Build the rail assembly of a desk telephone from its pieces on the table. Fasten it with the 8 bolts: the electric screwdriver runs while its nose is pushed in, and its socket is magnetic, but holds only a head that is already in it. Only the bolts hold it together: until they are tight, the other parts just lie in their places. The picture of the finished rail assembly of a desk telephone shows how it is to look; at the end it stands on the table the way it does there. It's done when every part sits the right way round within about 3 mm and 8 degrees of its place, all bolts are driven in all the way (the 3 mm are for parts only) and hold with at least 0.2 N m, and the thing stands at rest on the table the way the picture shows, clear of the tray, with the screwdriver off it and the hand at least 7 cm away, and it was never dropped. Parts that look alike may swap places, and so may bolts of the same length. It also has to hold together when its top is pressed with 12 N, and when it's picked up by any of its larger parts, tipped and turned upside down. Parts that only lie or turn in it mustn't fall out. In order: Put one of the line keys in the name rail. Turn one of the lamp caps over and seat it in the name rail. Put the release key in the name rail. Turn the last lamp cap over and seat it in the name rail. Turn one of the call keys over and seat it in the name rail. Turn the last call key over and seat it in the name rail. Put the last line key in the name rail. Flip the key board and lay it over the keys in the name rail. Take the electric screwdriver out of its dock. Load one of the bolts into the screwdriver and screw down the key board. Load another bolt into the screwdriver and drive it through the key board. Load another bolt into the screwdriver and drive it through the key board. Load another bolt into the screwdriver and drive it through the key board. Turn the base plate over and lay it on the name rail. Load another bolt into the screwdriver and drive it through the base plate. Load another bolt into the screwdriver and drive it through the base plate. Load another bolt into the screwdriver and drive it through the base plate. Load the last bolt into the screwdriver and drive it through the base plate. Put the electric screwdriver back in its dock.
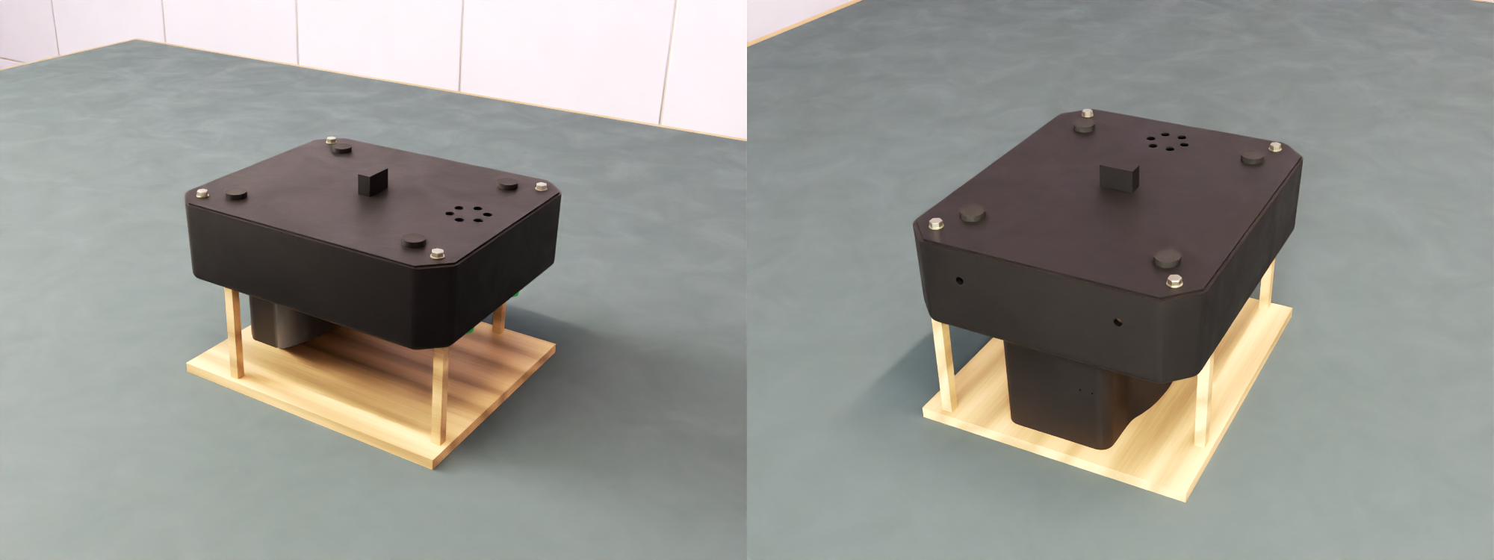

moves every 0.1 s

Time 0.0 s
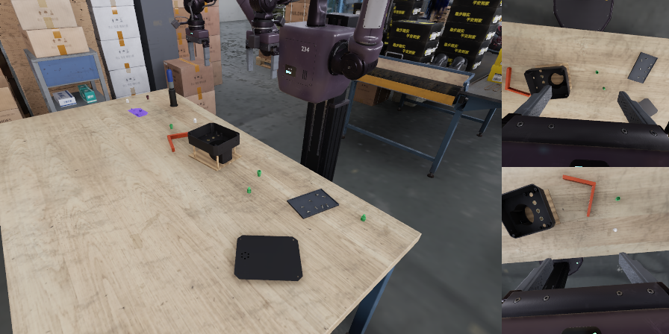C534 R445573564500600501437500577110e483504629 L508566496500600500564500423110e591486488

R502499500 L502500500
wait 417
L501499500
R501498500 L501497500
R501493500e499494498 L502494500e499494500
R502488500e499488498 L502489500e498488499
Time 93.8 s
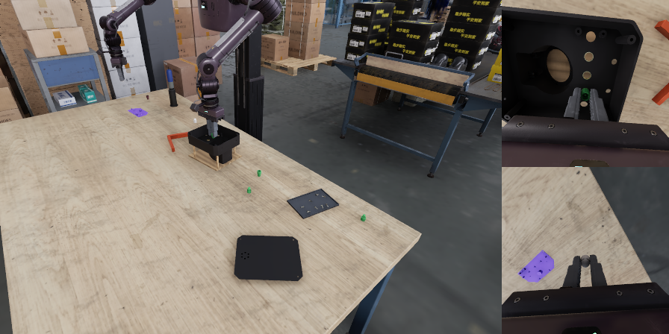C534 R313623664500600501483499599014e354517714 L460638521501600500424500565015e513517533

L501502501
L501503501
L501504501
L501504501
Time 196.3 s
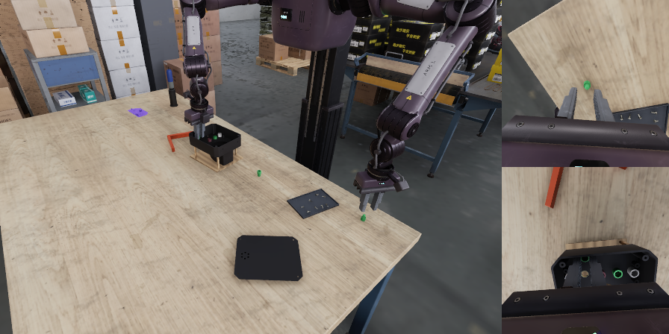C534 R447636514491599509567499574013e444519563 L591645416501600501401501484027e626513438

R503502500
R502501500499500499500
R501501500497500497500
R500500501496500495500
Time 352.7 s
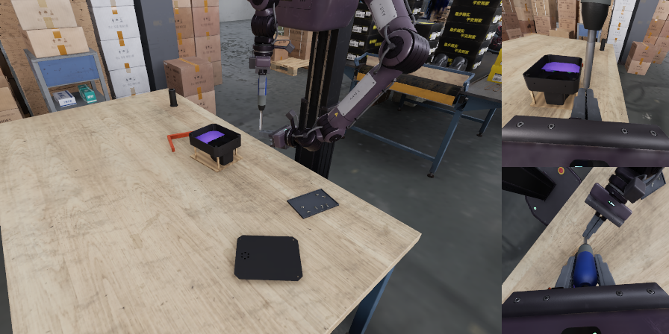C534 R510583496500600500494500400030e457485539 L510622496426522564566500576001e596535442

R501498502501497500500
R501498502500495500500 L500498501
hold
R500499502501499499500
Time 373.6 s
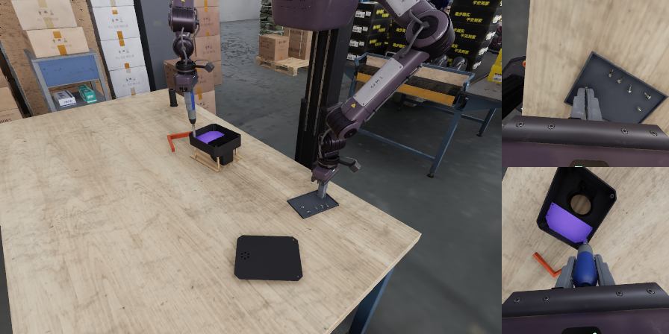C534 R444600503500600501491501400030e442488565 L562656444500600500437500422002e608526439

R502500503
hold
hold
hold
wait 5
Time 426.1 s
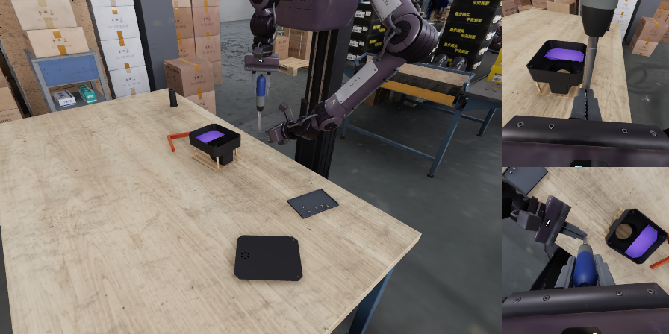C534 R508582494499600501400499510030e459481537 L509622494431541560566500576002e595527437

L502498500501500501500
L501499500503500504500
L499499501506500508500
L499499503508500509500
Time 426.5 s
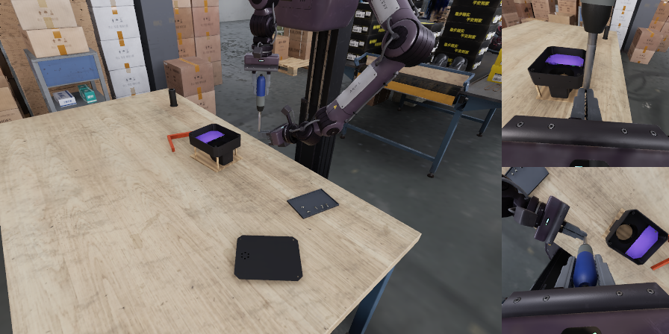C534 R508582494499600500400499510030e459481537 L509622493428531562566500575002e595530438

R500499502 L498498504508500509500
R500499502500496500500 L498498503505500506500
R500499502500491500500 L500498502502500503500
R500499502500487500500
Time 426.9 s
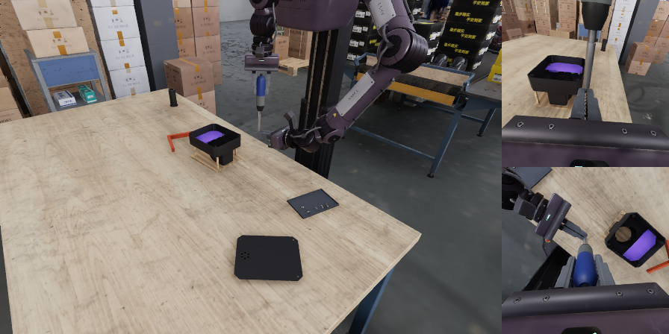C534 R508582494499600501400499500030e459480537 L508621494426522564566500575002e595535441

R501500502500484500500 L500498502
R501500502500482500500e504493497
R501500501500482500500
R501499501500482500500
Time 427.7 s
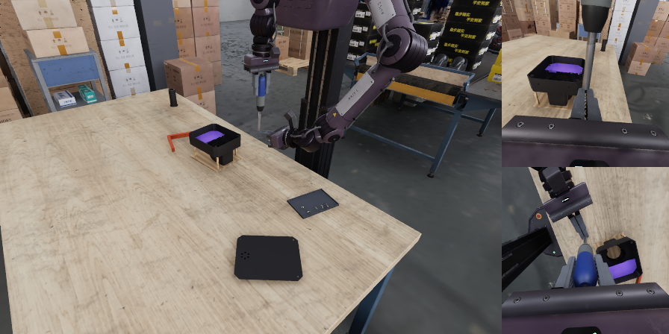C534 R508582494499600500415499448030e461476536 L508621494426522564566500575002e595535442

R501499501500482500500e504493499 L500499501
R501499501500482500500
R501498502500483500500
R500498502499484500500
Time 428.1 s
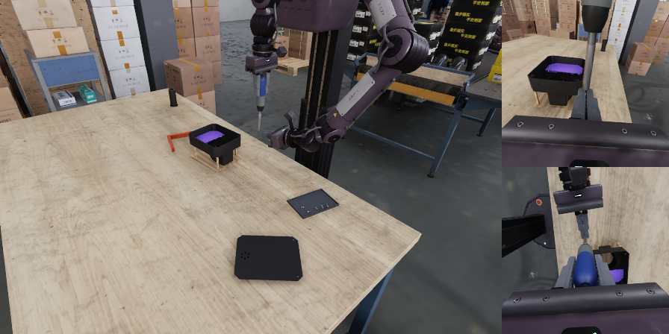C534 R509582494498600500432499426030e463473536 L508621494426522564566500576001e595535441

R499499502500485499500
hold
R501499502500502500500
R501499502500505500500 L500498502
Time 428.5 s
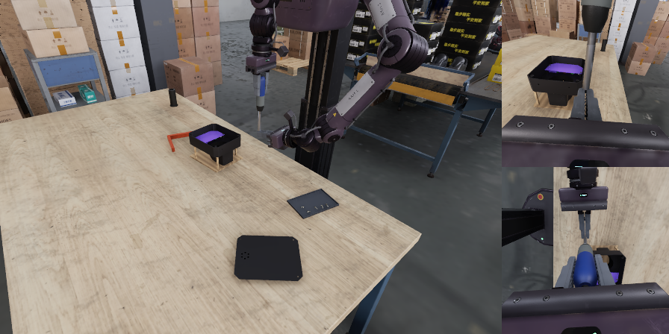C534 R508582494499600500438499422030e463472536 L508621494426522564566500575002e595535441

hold
hold
L500498501
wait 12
L500499502500500500514
L500499502500500500507
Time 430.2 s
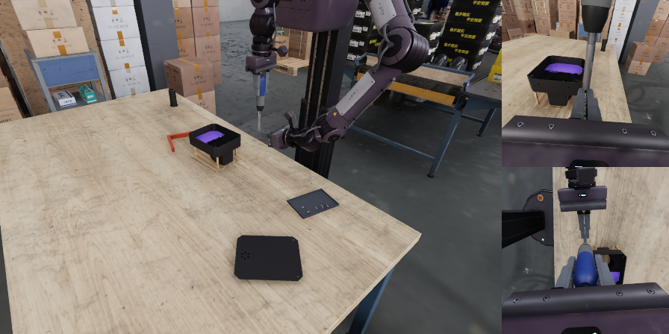C534 R508582494499600500437499423030e463472536 L508621494426522564566500575002e595534441

hold
hold
R501499501499501500500
hold
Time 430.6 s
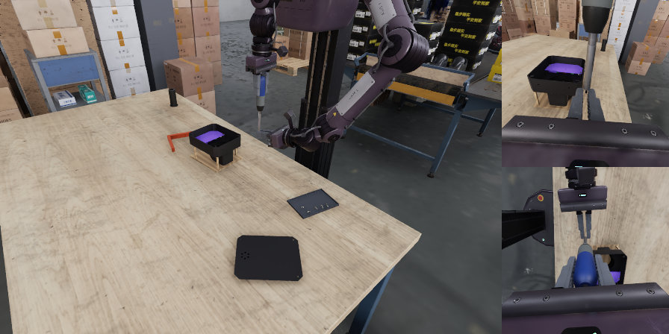C534 R508582494499600500436500423030e463473536 L508621494426522564566500575007e595534441

L501499500
L503500499
R499499502 L505502497500499499500
R497497502 L507504494501499497500
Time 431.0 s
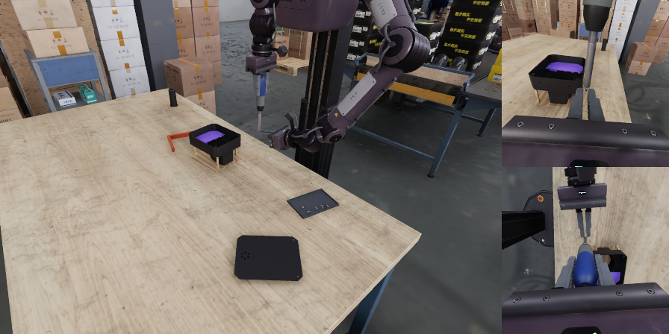C534 R508582494499600500436499423030e462473536 L510622493426523564565499576007e596534441

R492496502e498494504 L509505490504498493500
R482496503500499500500 L510507487508496487500
R470498505 L510508485512493480500
R458501505500499500500 L509507483514490474500
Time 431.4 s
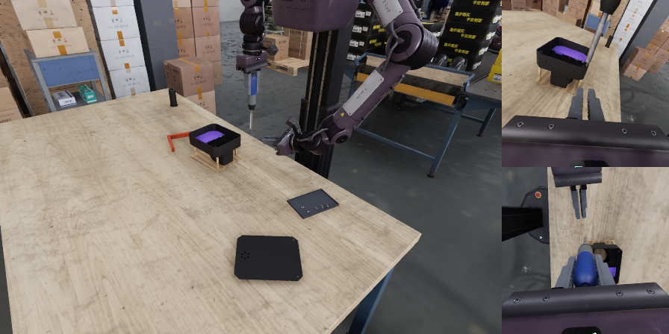C534 R498582495499600500437500422030e459470540 L514625486427531561555473579007e599532440

R449503505500498500500 L508506483516488471500
R443504506500498500500e484496523 L508507482518487469500
R443503506500498500500 L508507482518485469500
R445502504499498501500 L507507483516483470500
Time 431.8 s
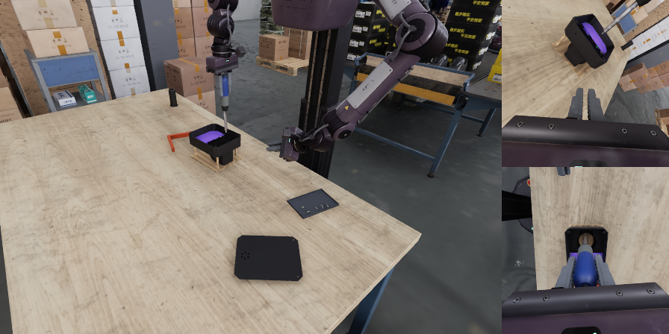C534 R473584496500600500439500420030e451469551 L518628478433548557515434574007e603526438

R448502504499498501500e486511520 L508507484515482471500
R452503505e485520520 L509506483515480471500
R460505506500499500500 L509507481515478471500
R471506504500499500500e495511506 L509507481514477471500
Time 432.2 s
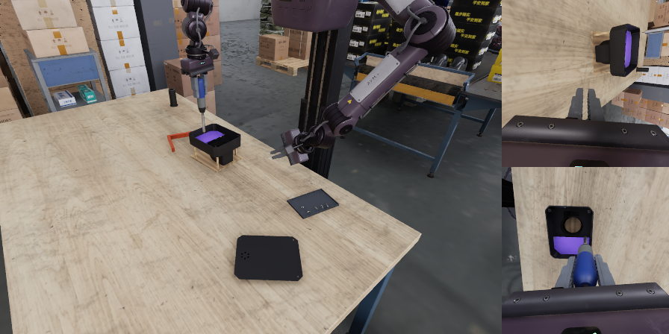C534 R453586498500600500441500419030e446474559 L521631470441564550461424552007e606523437

R483505502 L510506481513476472500
R493504503e497512502 L509506480511475474500
R499502502 L509506481510474476500
R501500502 L508506482510472476500
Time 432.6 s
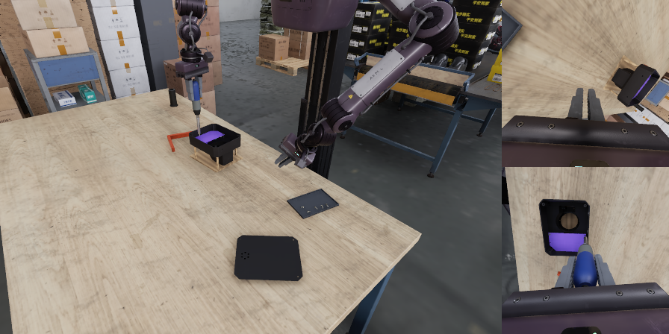C534 R450588498500600500441500419030e444479561 L525634460451577541420442515007e607521436

L509507482509470476500
L509506482508470477500e494499498
L510505482507470479500
L509505480506468479500
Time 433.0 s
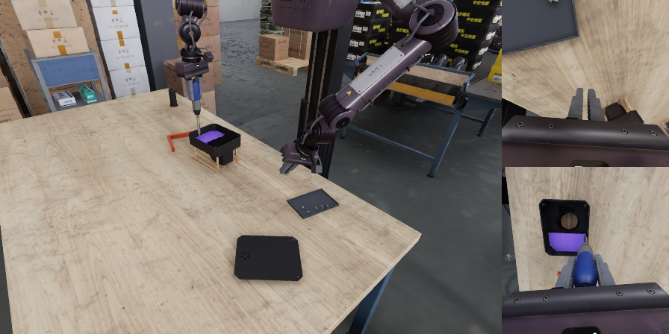C534 R450588498500600500441500419030e444478561 L529637451463588531409473468007e607520436

L510506479505466479500
L510506479503465480500
L510506480502466482500
L509505481501466484500
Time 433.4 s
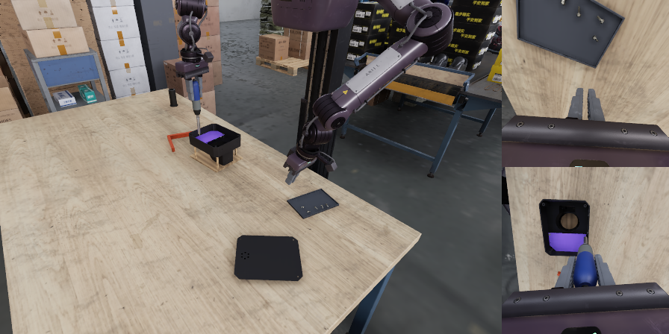C534 R450588498500600500441500419030e444478561 L533640441477595519435499424007e605522436

L509505482499466485500
L509504482498464485500
L509504481497464486500
L509504483496466488500
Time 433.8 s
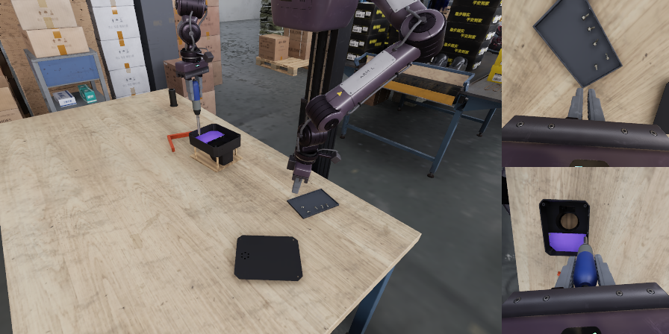C534 R450588498500600500441500419030e444478561 L537643433491599507484505401007e602525437

L509505485496470491500e488507501
L507508489496476493500
L504510492497483495500
L503510497498491497500
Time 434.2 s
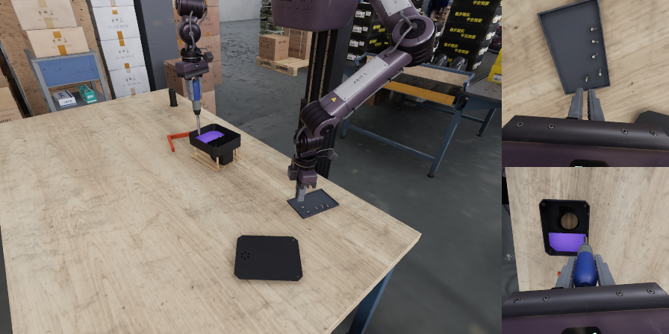C534 R450588498500600500441500419030e444478561 L540647427500600501517501402007e598529438

L501508499499496499500
L500506501
L500504501
hold
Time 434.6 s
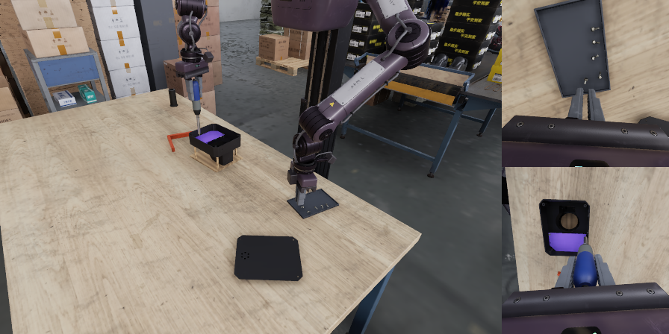C534 R450588498500600500441500419030e444478561 L540650427500600500519500402007e596531439

hold
hold
hold
hold
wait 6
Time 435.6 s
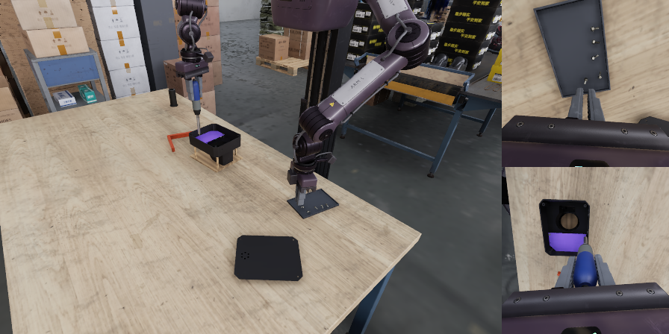C534 R450588498500600500441500419030e444478561 L540650427500600500519500402007e596531439

hold
hold
hold
hold
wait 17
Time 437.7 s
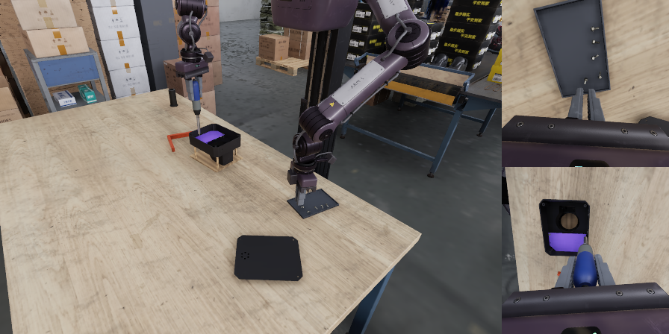C534 R450588498500600500441500419030e444478561 L540650427500600500519500402007e596531439

hold
hold
hold
hold
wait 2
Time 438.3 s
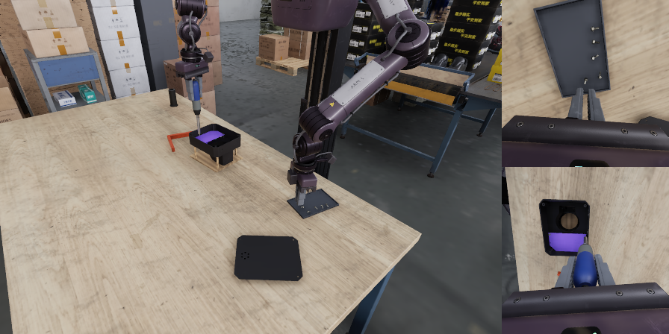C534 R450588498500600500441500419030e444478561 L540650427500600500519500402007e596531439

hold
hold
hold
hold
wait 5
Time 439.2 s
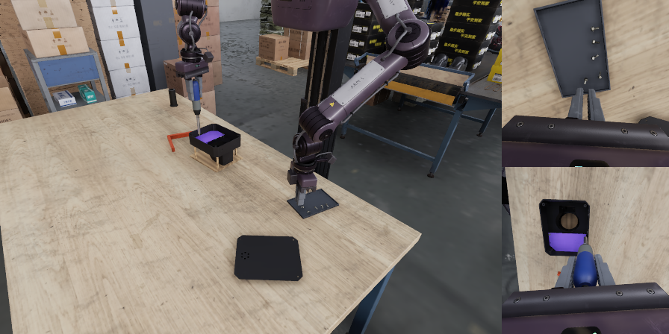C534 R450588498500600500441500419030e444478561 L540650427500600500519500402007e596531439

hold
hold
hold
hold
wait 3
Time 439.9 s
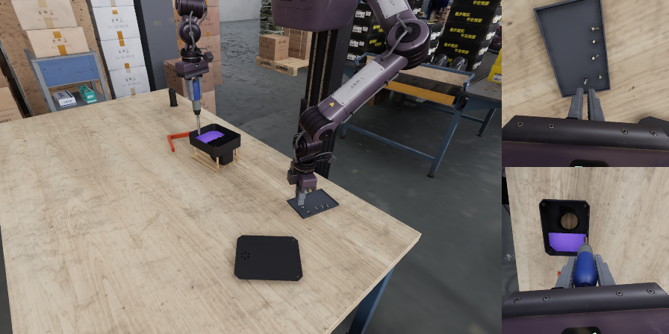C534 R450588498500600500441500419030e444478561 L540650427500600500519500402007e596531439

hold
hold
hold
hold
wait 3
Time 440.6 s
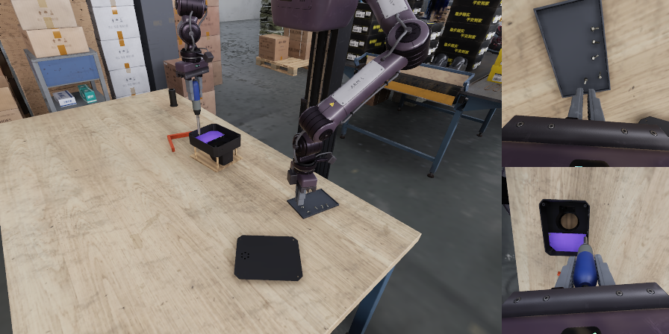C534 R450588498500600500441500419030e444478561 L540650427500600500519500402007e596531439

hold
hold
hold
hold
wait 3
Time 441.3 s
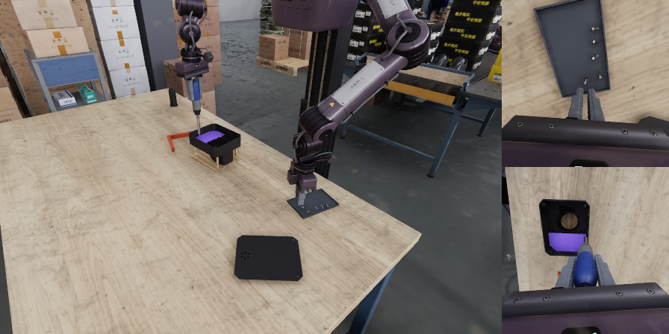C534 R450588498500600500441500419030e444478561 L540650427500600500519500402007e596531439

hold
R500499502 L501499501500501500500
R500501503 L501501502500503500500
R499504504 L501503502500505500500
R499508504 L502506503500507500500
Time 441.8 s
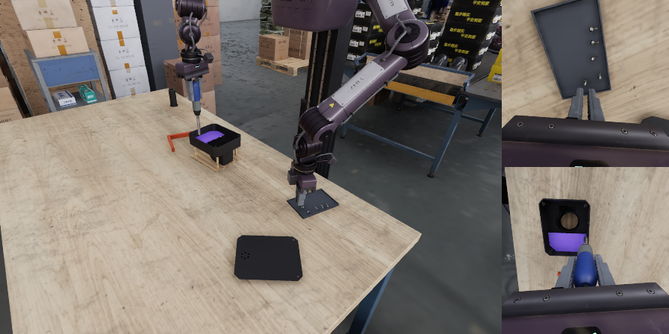C534 R450589498500600500441500419030e444479561 L540650427500600500515500401007e596531439

R499512504 L503508503499508500500
R499514503 L502508503499507500500
R500513502 L501507502500504500500
R501509502 L501506502
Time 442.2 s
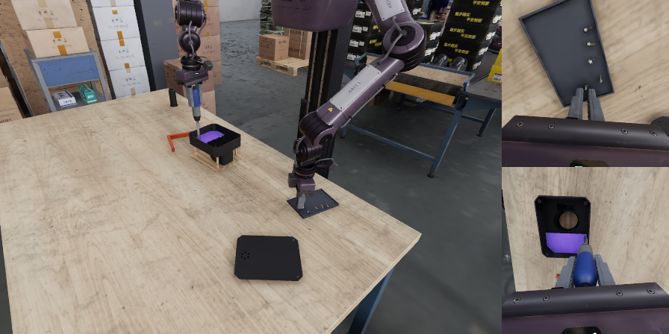C534 R450596499500600500441500419030e444483560 L541654428500600500505500400007e595533440

R501505502 L501503501
R500502501 L501501501
hold
hold
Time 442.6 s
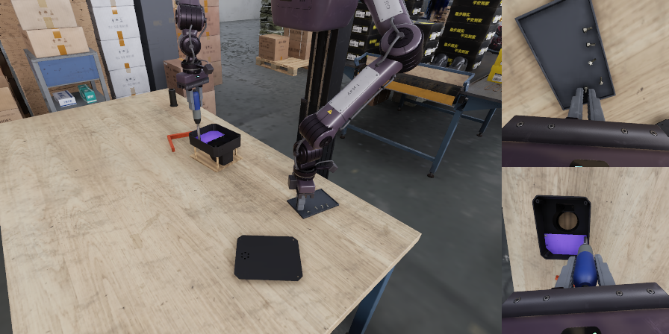C534 R450598499500600500441500419030e444484560 L541656428500600500505500400007e594533440

R501498502
hold
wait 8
R500500501
R500501501
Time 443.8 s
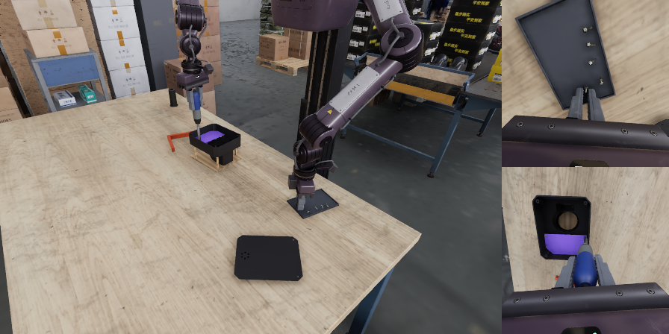C534 R450598499500600500441500419030e444484560 L541656428500600500505500400007e594533440

R501501502
R501500502
R501500502
R500501502
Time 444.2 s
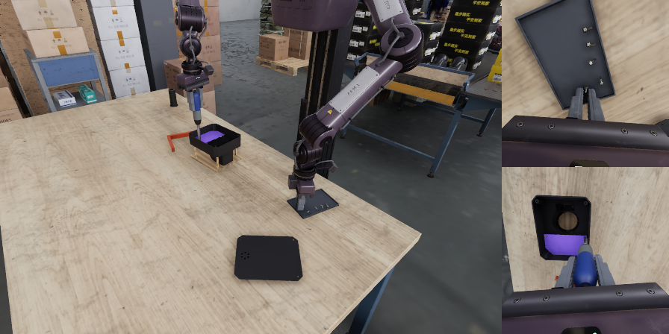C534 R450599499500600500441500419030e444485559 L541656428500600500505500400007e594533440

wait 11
R501499502
L501499502500500500497
hold
hold
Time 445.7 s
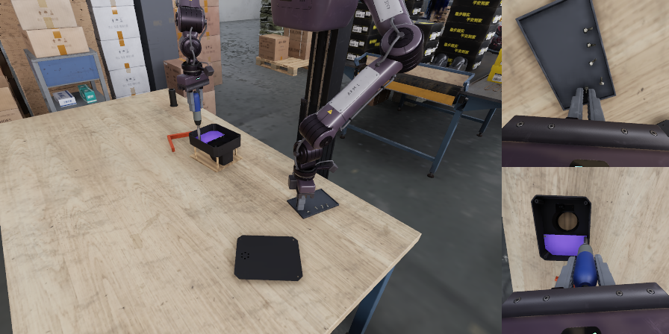C534 R450599499500600500441500419030e444485560 L541656428500600500505500400004e594533440

L500499501499500500508
L500499501499500500497
L501499501500500500500
hold
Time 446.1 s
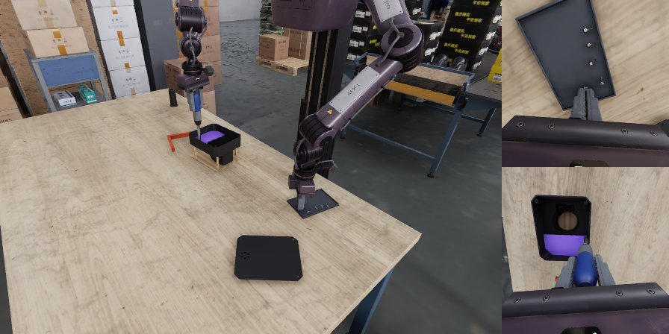C534 R450599499500600500441500419030e444485560 L541656428500600500505500400002e594533440

L500499501500500500508
hold
L500499501500500500490
L500499501500500500508
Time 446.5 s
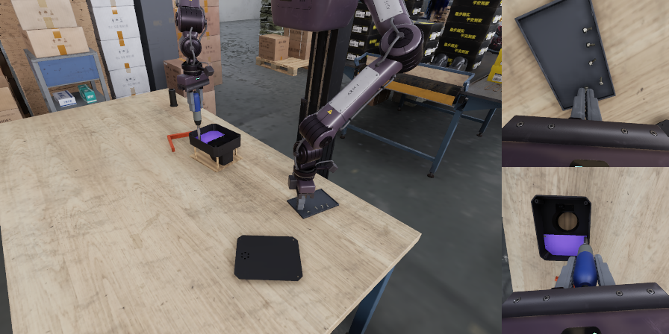C534 R450599499500600500441500419030e444485560 L541656428500600500505500400002e594533440

hold
L500499502500500500508
hold
hold
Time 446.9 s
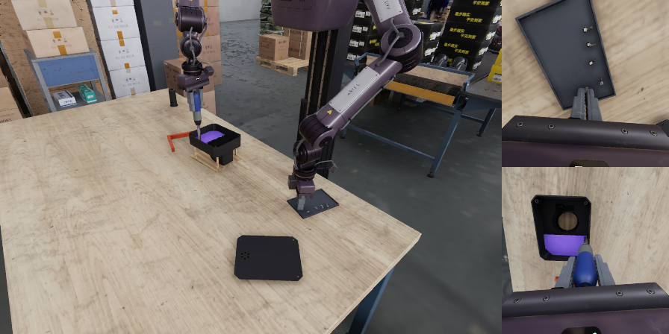C534 R450599499500600500441500419030e444485560 L541656428500600500505500400002e594533440

hold
L501499501
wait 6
L500497502
L501493502
R500499501 L500488502500502501500
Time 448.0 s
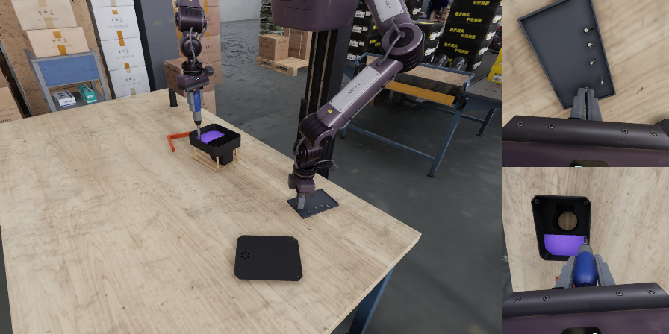C534 R450599499500600500441500419030e444485560 L541655428500600500505500400002e595533440

R500501501 L499483503500505501500
R501502501 L497482507501511502500
R500502502 L495484511503518504500
R500503502 L493488516504525507500
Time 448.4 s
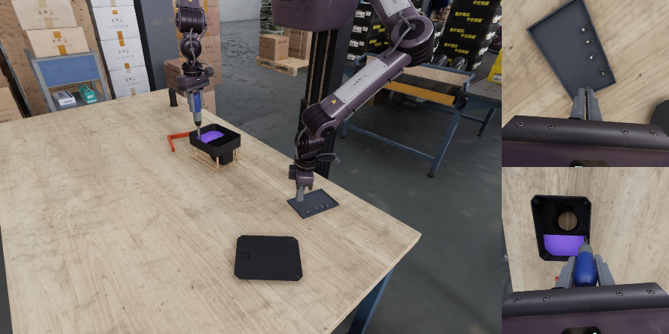C534 R450600499499600500442500419030e444486559 L540648431497600503488502401002e598528438

R500504502 L491492520504531509500
R500504502 L491494521503532510500
R500505502 L490494521502531511500e501493496
R500506502 L490494521501532512500
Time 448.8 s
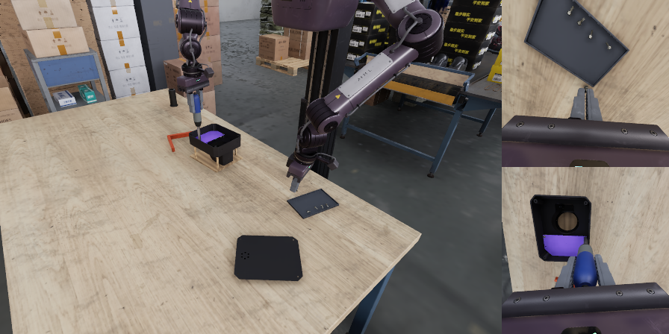C534 R450601499500600500441500419030e444486559 L536645440485598512443501418002e601525436

R500506502 L490494522500533512500
L490494523499533513500
L490494522499533515500
L490493522498533516500
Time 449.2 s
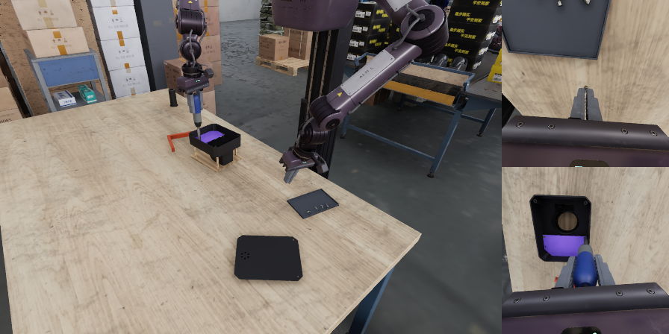C534 R450601499500600500442500419030e444487558 L531642449474594522411485456002e602523436

L490492522496532516500
R501505502 L490492521495532517500
L490492521495531518500
L490492521494530519500
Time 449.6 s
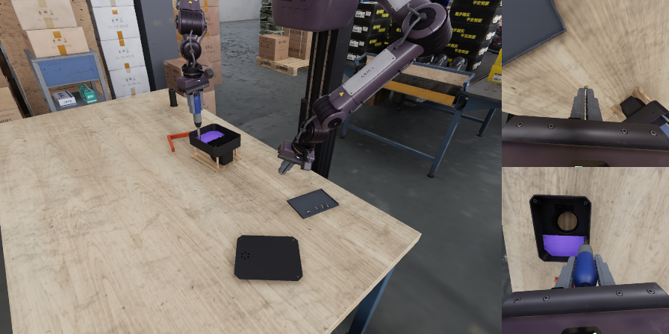C534 R450601499500600500441500419030e444487558 L527639459463587532408460504002e603522436

L490493522492530520500
L490493522491529521500
L490493523491528521500e495500499
L491493523490527522500
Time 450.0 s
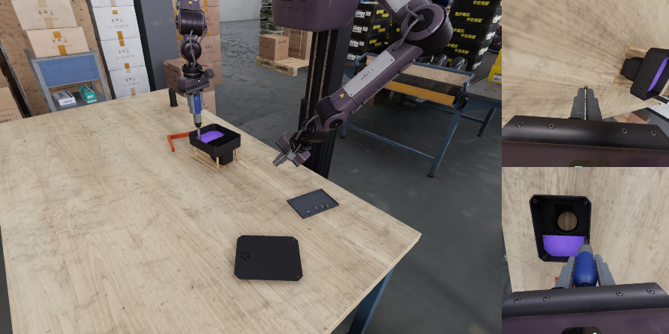C534 R450601499500600500441500419030e444487558 L523637468453579540437438547002e602522436

L490492522490526523500
L491493522489526523500
L491493522488525523500
L490492521487523524500
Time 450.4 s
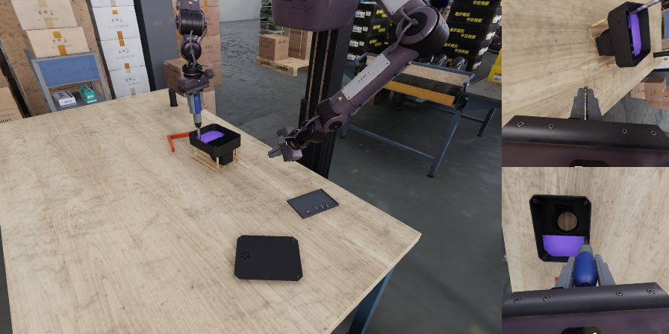C534 R450601499500600500441500419030e444487558 L519634477444568548485435574002e601524436

L491493520487521524500
L492494521487520524500
L492493521486519525500
L492493521485519526500
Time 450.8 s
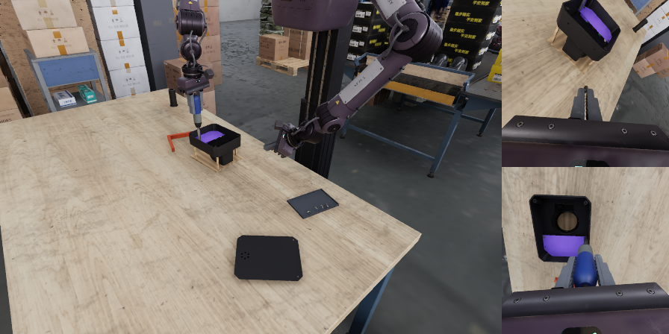C534 R450601499500600500441500419030e444487558 L514631486437556554532455584002e598527437

L491493521484518527500
L492493519486515524500
L494493516488512520500e489505502
L495494511491508514500
